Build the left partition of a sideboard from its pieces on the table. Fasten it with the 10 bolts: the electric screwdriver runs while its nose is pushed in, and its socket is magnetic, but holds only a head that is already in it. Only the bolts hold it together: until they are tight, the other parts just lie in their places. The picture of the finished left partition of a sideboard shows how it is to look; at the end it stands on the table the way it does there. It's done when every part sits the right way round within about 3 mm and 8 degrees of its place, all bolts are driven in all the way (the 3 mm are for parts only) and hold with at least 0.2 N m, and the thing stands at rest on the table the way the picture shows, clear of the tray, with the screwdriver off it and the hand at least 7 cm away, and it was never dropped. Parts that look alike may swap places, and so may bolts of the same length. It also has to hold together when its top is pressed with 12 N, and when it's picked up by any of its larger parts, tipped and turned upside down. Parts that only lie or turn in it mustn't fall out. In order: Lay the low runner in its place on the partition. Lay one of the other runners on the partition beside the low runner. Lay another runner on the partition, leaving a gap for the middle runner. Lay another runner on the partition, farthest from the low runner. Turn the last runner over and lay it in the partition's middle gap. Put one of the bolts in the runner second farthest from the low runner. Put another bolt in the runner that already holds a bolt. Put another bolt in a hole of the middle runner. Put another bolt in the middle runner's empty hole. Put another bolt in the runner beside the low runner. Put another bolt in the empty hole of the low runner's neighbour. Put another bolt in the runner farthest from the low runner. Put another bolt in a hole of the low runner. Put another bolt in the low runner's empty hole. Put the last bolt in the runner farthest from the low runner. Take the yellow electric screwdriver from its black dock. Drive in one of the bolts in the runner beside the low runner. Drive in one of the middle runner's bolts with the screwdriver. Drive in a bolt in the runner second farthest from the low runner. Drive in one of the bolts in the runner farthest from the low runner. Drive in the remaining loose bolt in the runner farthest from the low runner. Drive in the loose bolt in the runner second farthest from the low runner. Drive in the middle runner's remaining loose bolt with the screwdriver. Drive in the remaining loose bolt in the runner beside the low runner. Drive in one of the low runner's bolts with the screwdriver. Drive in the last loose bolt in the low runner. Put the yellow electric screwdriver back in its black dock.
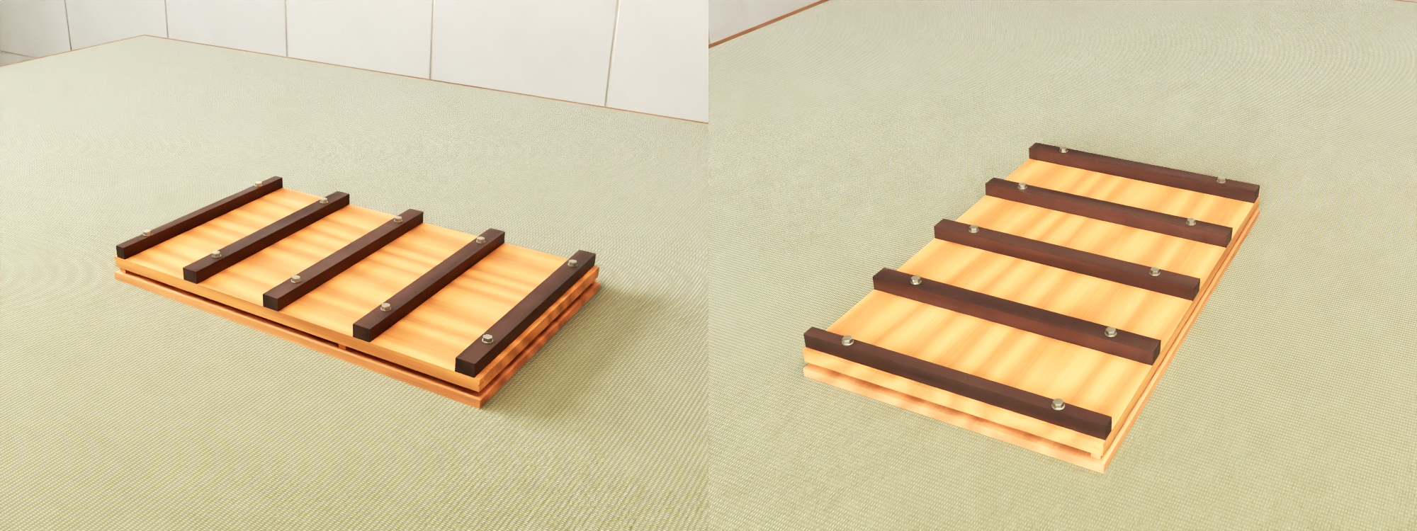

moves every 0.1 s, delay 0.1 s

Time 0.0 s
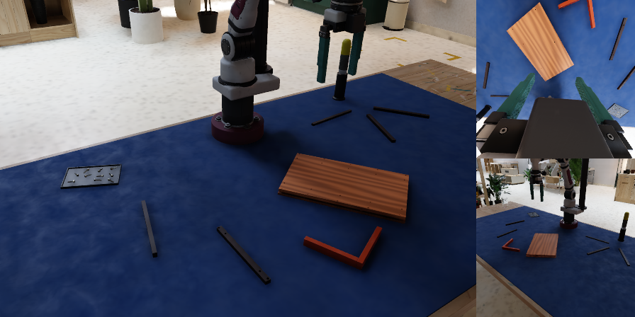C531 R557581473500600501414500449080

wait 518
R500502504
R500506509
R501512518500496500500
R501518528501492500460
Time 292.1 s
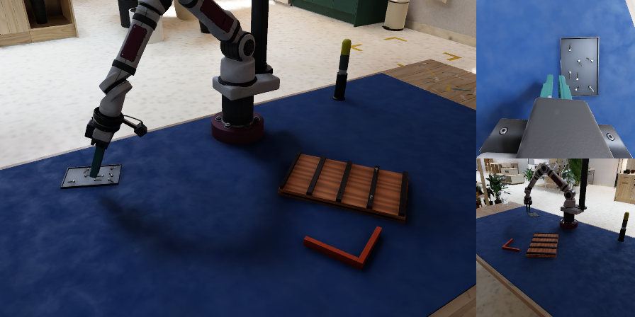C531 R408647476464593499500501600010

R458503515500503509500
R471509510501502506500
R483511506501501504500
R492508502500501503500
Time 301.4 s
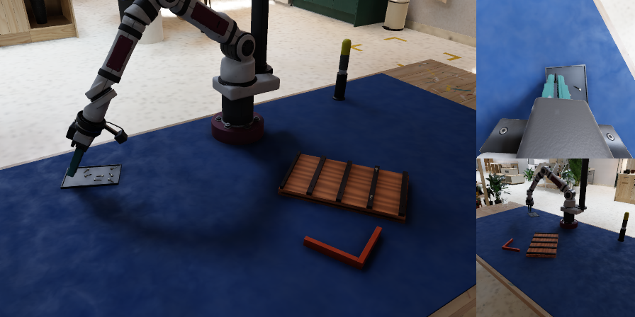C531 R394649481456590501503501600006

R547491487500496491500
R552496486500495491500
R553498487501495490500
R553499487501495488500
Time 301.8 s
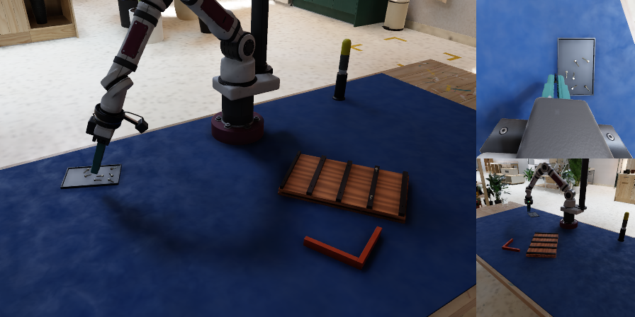C531 R413645476466594499496500600006

R554500487501495487500
R555500488502494487500
R555500490502494487500
R554500492502494487500
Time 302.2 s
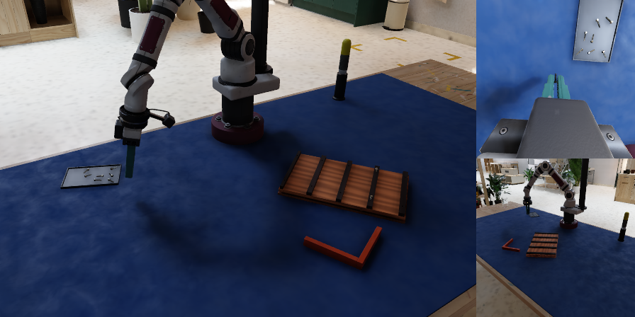C531 R436645471482598499488499599006

R554500493502494486500
R555500494503494486500
R556499496503493486500
R555499497503493485500
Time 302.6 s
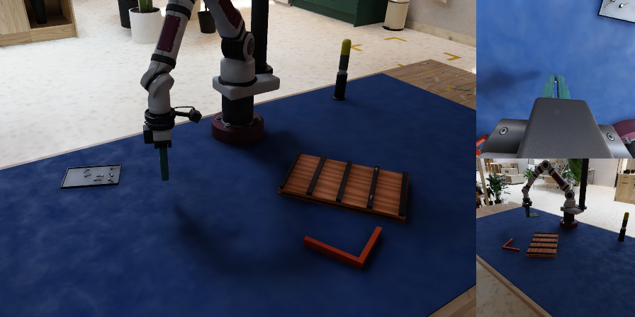C531 R460645468500600503479498598006

R555499498504493485500
R556499497505493486500
R556499497505494486500
R555500498504494486500
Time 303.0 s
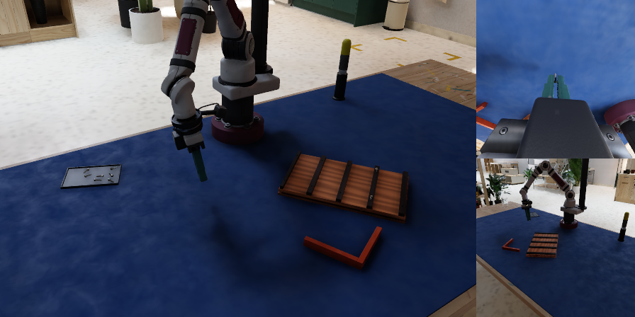C531 R484644467519598510468496595006

R555500499505493486500
R555499500505493486500
R554499502505494486500
R554499504506494487500
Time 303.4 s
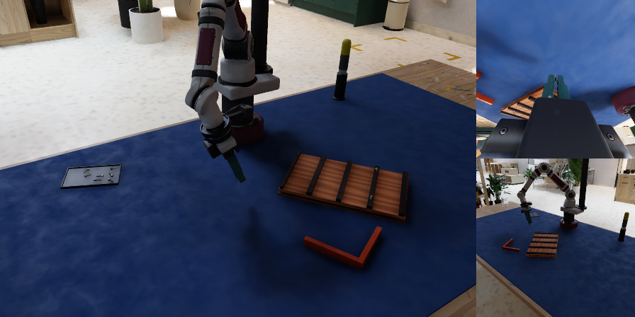C531 R507644466535591520458497591006

R554500508506494487500
R553500511506494488500
R552500514506494488500
R551500518506494489500
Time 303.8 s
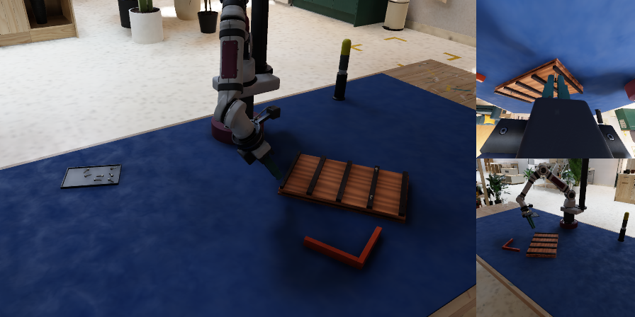C531 R530644470547582532449496586006

R551499520507495489500
R550499522507495490500
R548499523506495490500
R547500525506496491500
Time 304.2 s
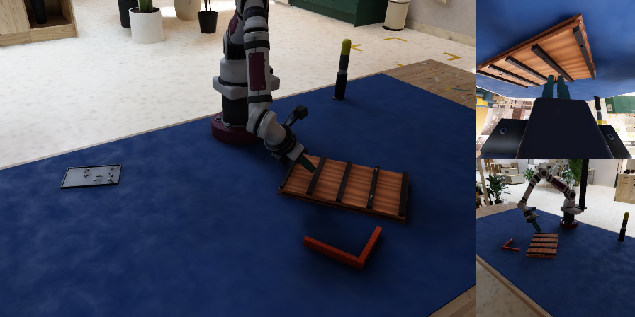C531 R552644479555571543442496581006

R546500526506496492500
R545499526505496493500
R539501523504497494500
R529507518504498495500
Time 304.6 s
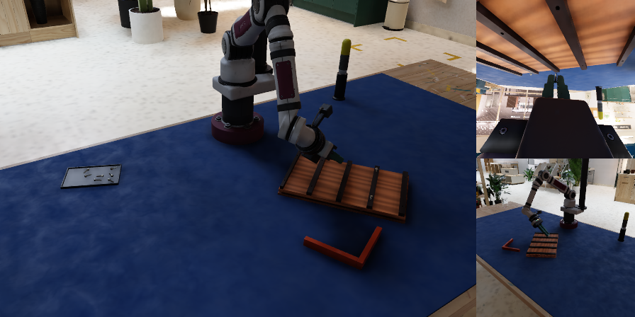C531 R571644490559562552436496577006

R518511511503499496500
R508510505
R502506501
hold
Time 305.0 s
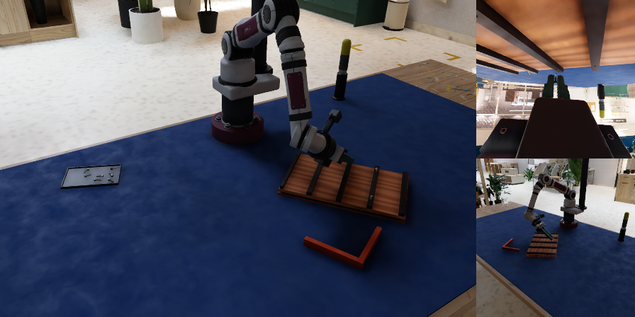C531 R578647494561557555435497576006

R500501500
hold
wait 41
R500501501499499500500
R501502501499499499500
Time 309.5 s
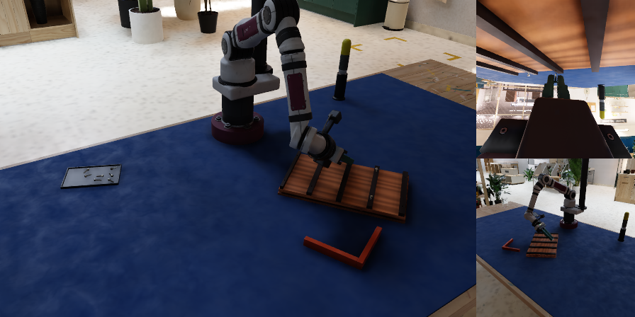C531 R578648494561557555435497576006

R501502500
R500502500
R500502500
R500502501
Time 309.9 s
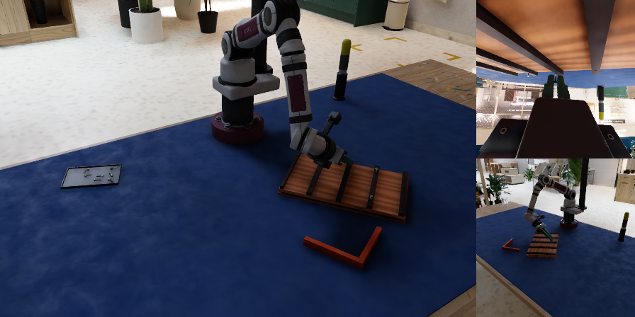C531 R578649494561557555434498575006

R500502501
R501502501
R501502500
R500502500
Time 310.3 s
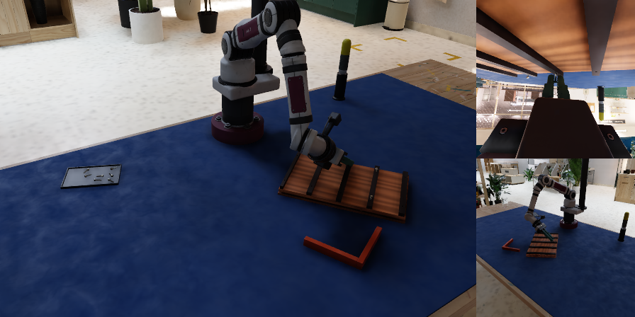C531 R578650495561557555434498575006

R499503500
hold
hold
hold
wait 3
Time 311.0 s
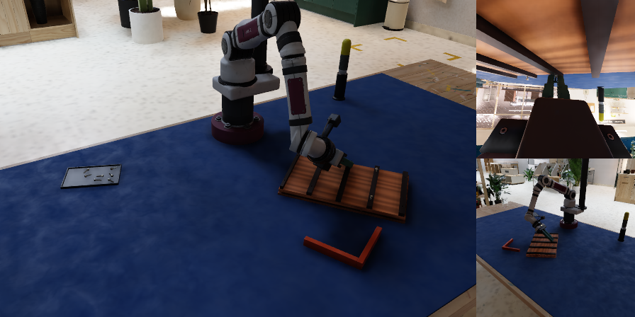C531 R578651495561557555434498575006

hold
R500500500500500500515
R500500500500500500504
hold
hold
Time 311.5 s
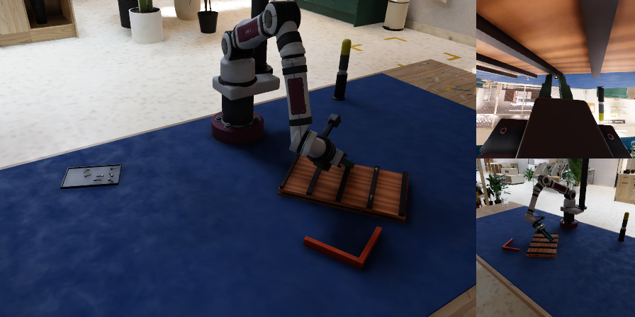C531 R578651495561557555434498575010

hold
hold
hold
hold
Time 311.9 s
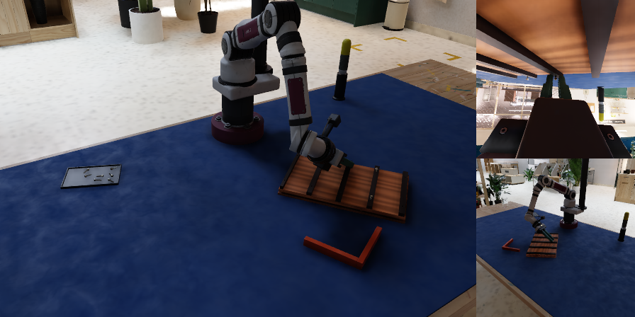C531 R578651495561557555434498575010

hold
hold
hold
hold
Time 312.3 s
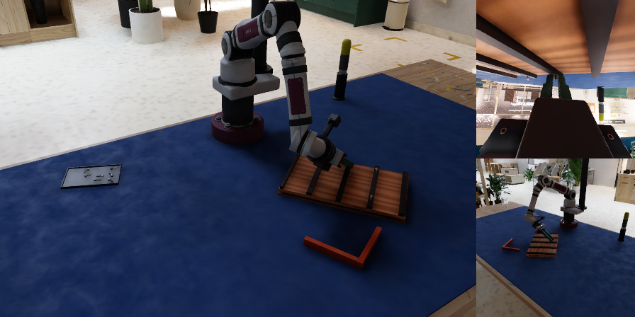C531 R578651495561557555434498575010

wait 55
R500499499
R498494498499501500500
R492490495499502501500
R479491487498504503500
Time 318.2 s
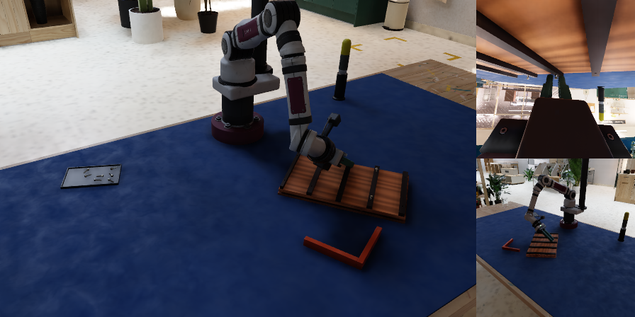C531 R578649494561558554435498576010

R467494480496507505500
R459497476495510507500
R456499475495511509500
R454501475495511510500
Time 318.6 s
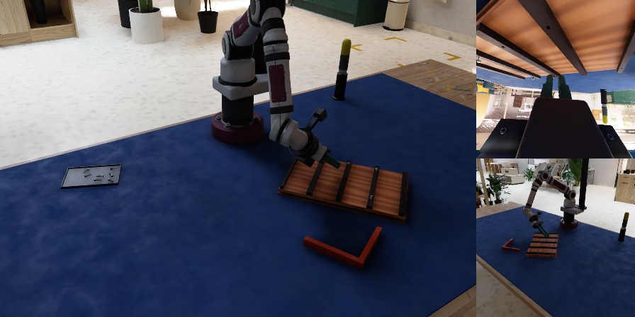C531 R565646486562564544443499582010

R453501476494512511500
R453501477494513512500
R452501478495514513500
R451501480496515513500
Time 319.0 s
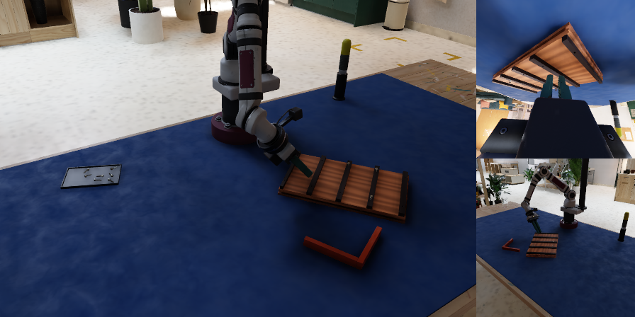C531 R545647476559576527460498592010

R450500482496515514500
R449500485496515515500
R449501487497515515500
R449501490498516516500
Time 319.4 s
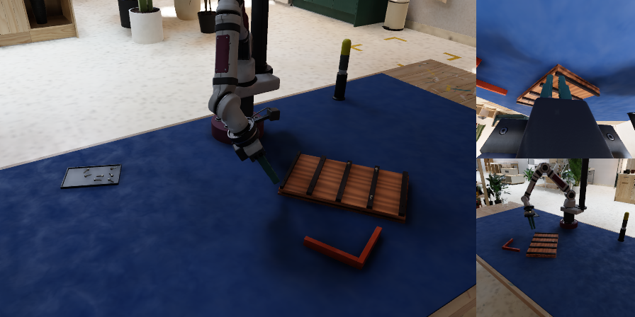C531 R523646468547588510482498598010

R448501494499516516500
R449500498500516516500
R449500501501516516500
R450500504502516516500
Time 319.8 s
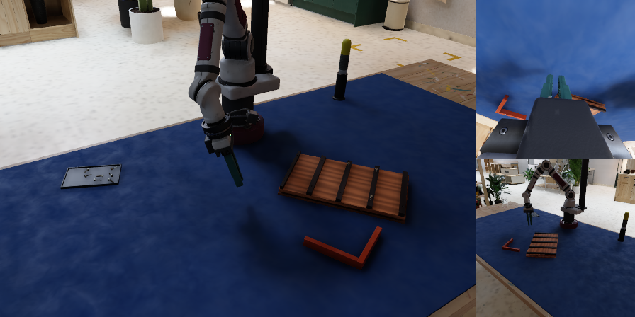C531 R501646466528596500506498600010

R450500507503516515500
R450500510503516515500
R451500513504515515500
R451500516505515515500
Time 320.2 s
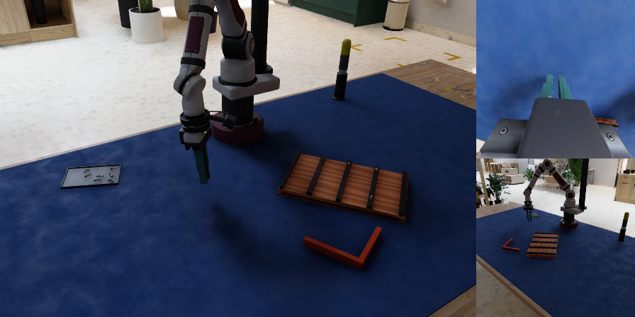C531 R479646469508600499530499595010

R451500518506516514500
R451501518507515514500
R450501517507515514500
R449501517508514513500
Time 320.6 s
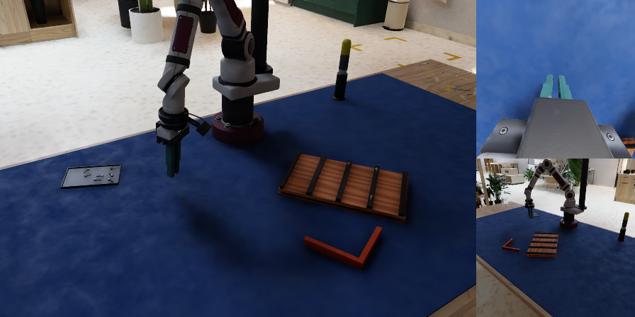C531 R458646476489599508551499586010

R449500517508514512500
R449499516508513511500
R449499515508512510500
R450500515507511509500
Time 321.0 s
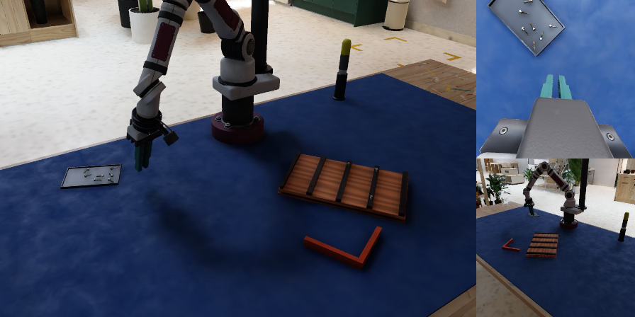C531 R437646483477595522568499573010

R456502514506509508500
R467508510505507506500
R479512506504505504500
R490511503503503503500
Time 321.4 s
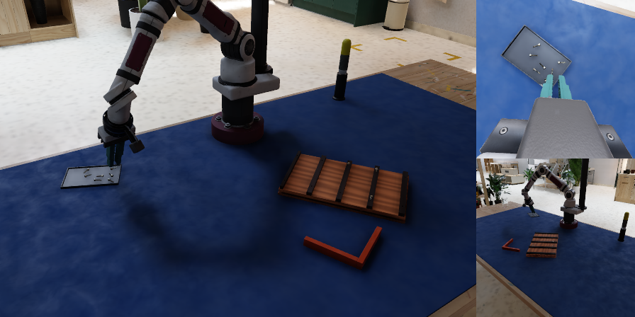C531 R418648489473590534578500563010

R497507500
R500503499
hold
R500501500
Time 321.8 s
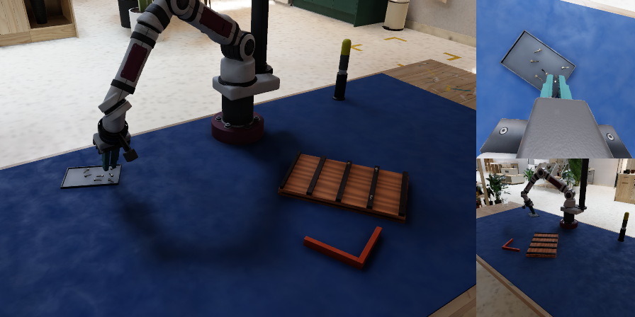C531 R416651490472588537580500561010

hold
hold
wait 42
R501503500
R501506501
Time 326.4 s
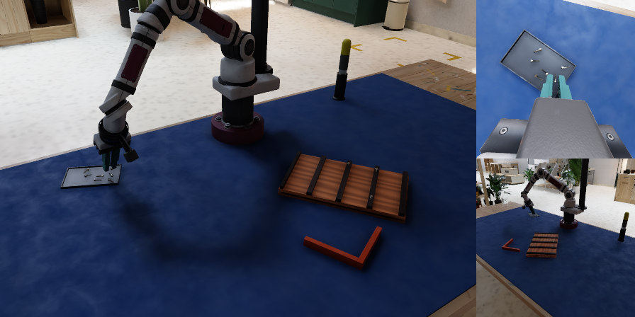C531 R416651490471588537579500561010

R500509501500499500500
R499511500
R500510500
R500507500
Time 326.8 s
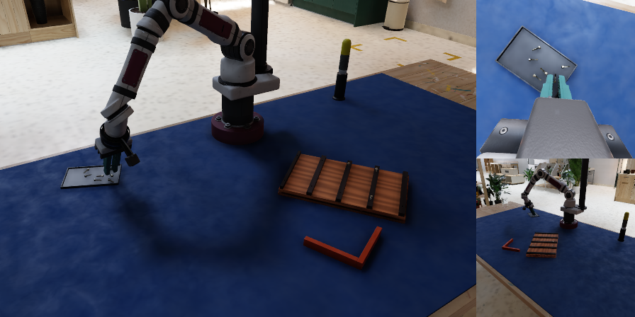C531 R416655490471588537579500561010

R500505500
hold
hold
R500501500500499500490
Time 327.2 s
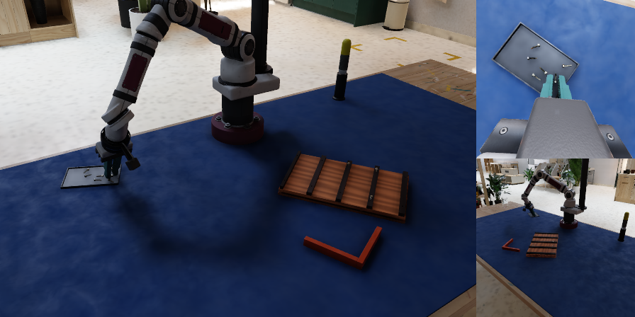C531 R416657490471588537579500561010

hold
R500501500
hold
hold
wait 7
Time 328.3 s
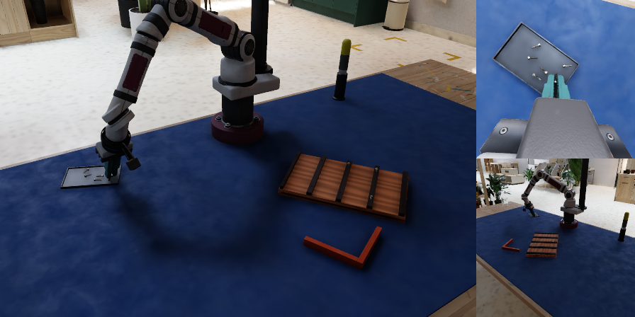C531 R416657490471588537578500562006

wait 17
R500496500499500500500
R501489500
R506479498498497498500
R513471496496495496500
R527476492494493494500
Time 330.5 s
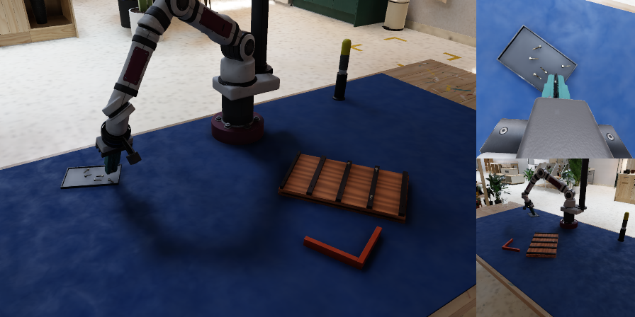C531 R417652489471589534577501564006

R542487487493491493500
R549495484493490492500
R550499484492490490500
R551500483492489488500
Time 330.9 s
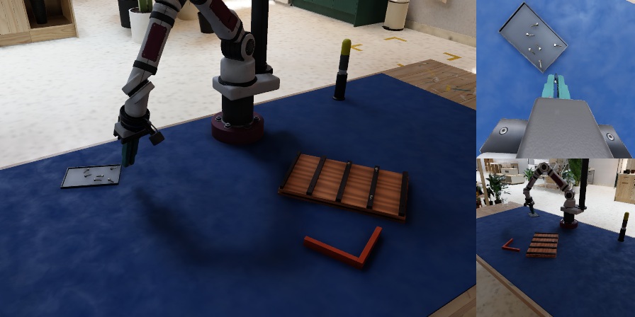C531 R433645484475594521568502573006

R551499482492488488500
R550499482492487487500
R549499482492487486500
R548499482492487486500
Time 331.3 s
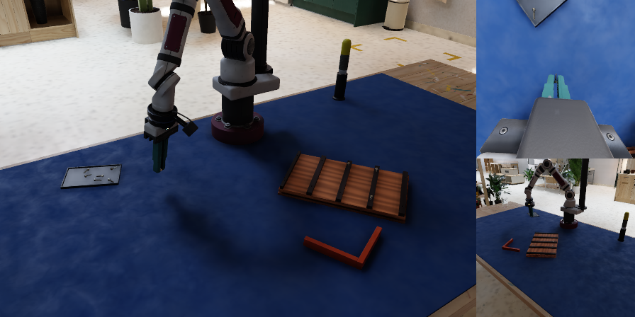C531 R454645477487599507554501584006

R548499482492487485500
R548499484493486484500
R548499485494486485500
R548499488495486484500
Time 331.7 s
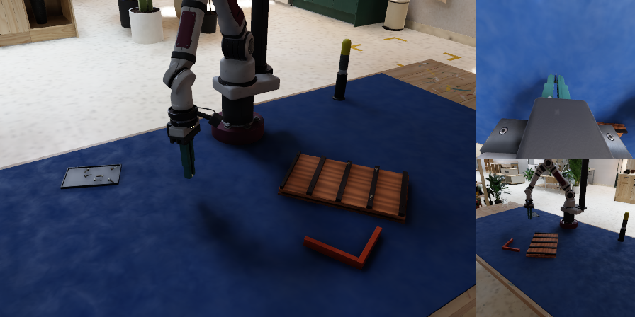C531 R475645469507600496537501593006

R549498491496486484500
R550498492496486483500
R551498493497486483500
R552498495498486483500
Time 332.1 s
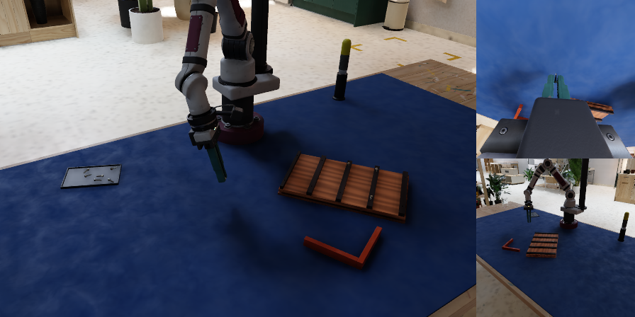C531 R496644465530595494517501599006

R553499498498487483500
R553499500499487483500
R554499501500487483500
R554499500501487484500
